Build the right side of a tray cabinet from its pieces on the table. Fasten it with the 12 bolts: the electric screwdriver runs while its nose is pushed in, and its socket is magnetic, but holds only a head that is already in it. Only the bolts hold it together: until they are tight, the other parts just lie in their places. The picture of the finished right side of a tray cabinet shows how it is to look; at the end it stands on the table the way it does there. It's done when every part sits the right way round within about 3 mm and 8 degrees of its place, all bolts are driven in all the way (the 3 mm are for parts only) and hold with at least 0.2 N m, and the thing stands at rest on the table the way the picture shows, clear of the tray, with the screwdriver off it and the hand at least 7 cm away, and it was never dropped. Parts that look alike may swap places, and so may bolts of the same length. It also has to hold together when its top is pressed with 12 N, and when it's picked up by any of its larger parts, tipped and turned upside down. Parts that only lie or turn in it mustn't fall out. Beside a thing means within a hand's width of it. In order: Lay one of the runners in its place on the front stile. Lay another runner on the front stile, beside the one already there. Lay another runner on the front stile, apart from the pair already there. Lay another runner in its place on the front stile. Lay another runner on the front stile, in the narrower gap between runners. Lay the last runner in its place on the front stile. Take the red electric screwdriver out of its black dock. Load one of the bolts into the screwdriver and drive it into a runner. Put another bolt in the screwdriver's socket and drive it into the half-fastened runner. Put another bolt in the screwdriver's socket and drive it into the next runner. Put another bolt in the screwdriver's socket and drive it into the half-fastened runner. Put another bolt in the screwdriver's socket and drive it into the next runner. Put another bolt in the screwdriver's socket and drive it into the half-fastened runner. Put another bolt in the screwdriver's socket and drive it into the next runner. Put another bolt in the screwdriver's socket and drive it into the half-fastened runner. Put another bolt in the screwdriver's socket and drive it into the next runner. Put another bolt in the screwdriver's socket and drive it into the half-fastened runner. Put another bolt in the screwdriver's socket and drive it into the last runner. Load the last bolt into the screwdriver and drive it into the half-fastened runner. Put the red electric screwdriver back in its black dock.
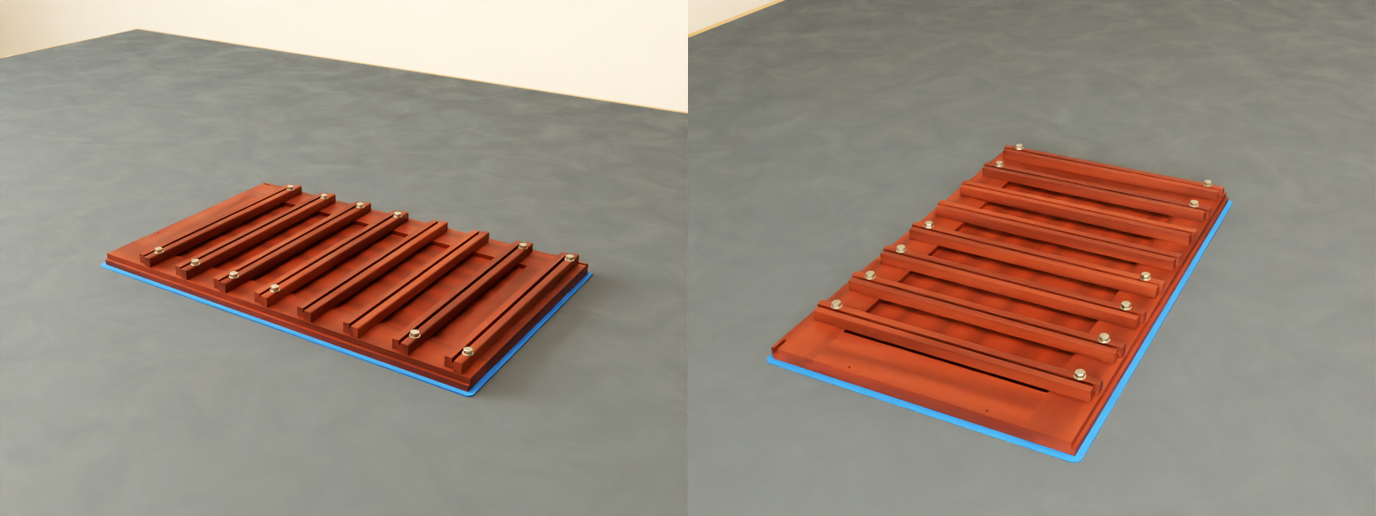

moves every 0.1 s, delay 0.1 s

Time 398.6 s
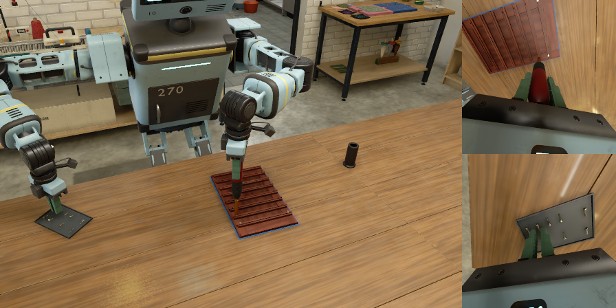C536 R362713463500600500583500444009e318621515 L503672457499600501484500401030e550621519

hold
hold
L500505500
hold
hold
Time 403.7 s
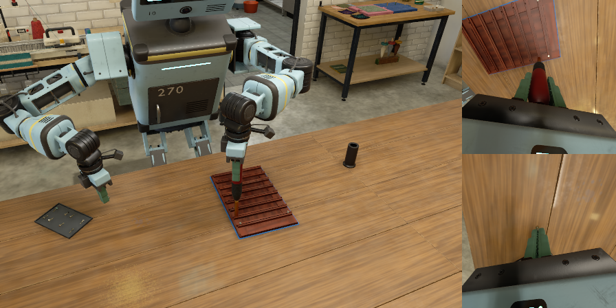C536 R403707469511599504568495427002e327649506 L503673457499600501484501401030e550621518

R554501509502507496500
R554500508502507496500
R553500508502507496500
R553501509503507496500
R553501509503507496500
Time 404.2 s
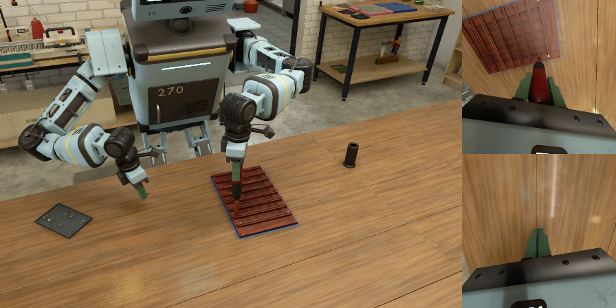C536 R432707474519598506557494418002e348669496 L503673457499600501484501401030e550621518

R553501508503507496500
R553501509503507496500
R553500509503506496500
R553499509503506496500
R554500509503507496500
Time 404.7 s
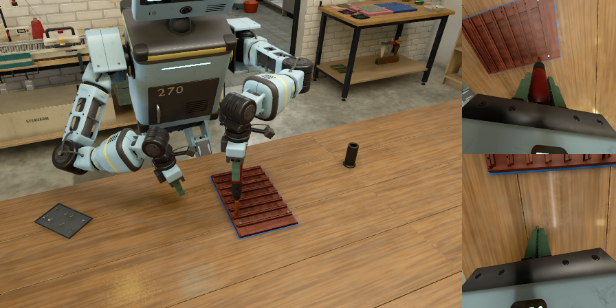C536 R462707478527596509545495411002e373680490 L503673457499600501484501401030e550621518

R554501509503507496500
R554501510503507496500
R552500510503507496500
R548501509503506496500
R540504507502505496500
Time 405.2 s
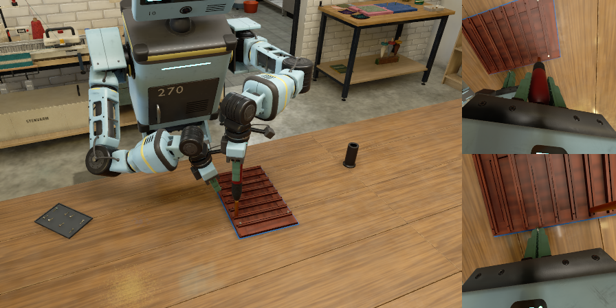C536 R491708484535593511533499406002e399683490 L503673457499600501484501401030e550621518

R530507504502504497500e523504509
R518509502 L500506500
R508510501501501499500 L500505500
R502508499
R500506499
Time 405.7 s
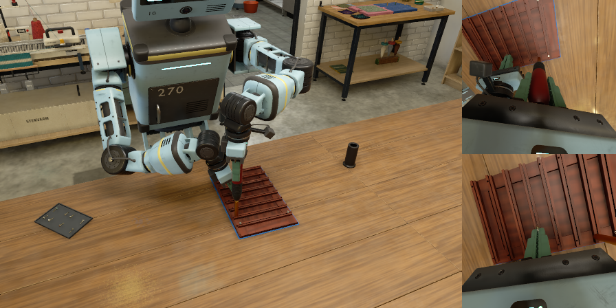C536 R503711485539592512528500404002e410685493 L503673457499600501484501401030e550621518

R499505499
L501506499
hold
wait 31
L500504499
L500495499
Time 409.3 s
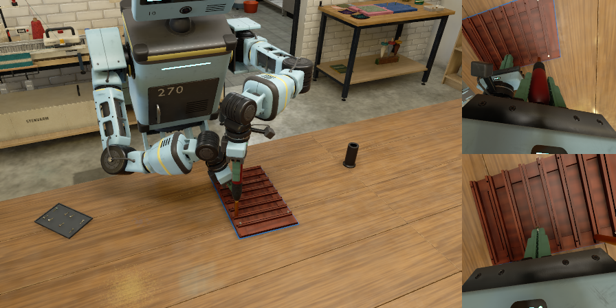C536 R503711485539591511528500404002e410685493 L503673457499600501484501401030e550622518

L500485500
R500501500 L500486500
R500497500 L500491500
R499493500 L500495500
R497489500 L500495501
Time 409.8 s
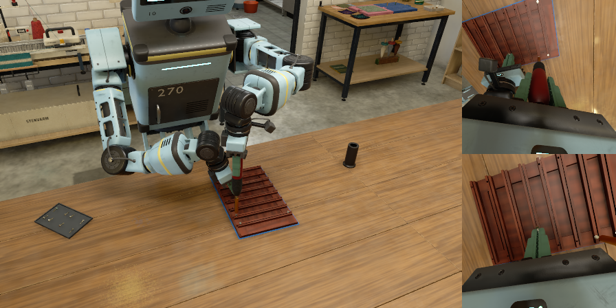C536 R503711485539592512528500404002e410685493 L503669457499600500484500401030e550619519

R491489500 L498496506499500503500
R483490500 L497497512498501506500
R473492500 L496500518497502509500
R464493500 L493501524497502512500
R457494499e462505501 L491502529496502514500
